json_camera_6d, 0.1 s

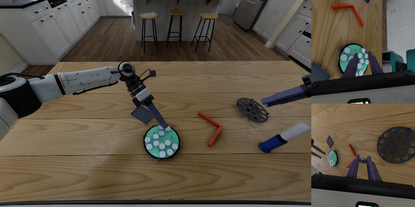R 477 -4 510, -58 36 73, 81 36 46, 26. L 31 86 501, 57 80 20, 22 8 -97, 35. Base. Head 0 50. Camera 547, 0 -64 -77
{"right": {"position": [0.477, -0.004, 0.510], "rotation": [0.098, -0.859, 0.502, 0.808, 0.363, 0.464], "gripper": 0.026}, "left": {"position": [0.031, 0.086, 0.501], "rotation": [0.793, -0.595, 0.131, 0.221, 0.081, -0.972], "gripper": 0.035}, "base": [0.000, 0.000, 0.000], "head": [-0.001, 0.873]}

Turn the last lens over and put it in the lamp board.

{"right": {"position": [0.430, -0.024, 0.508], "rotation": [0.138, -0.831, 0.539, 0.753, 0.441, 0.488], "gripper": 0.023}, "left": {"position": [0.041, 0.075, 0.505], "rotation": [0.623, -0.663, 0.416, 0.415, -0.171, -0.893], "gripper": 0.035}, "base": [0.000, 0.000, 0.000], "head": [-0.001, 0.873]}
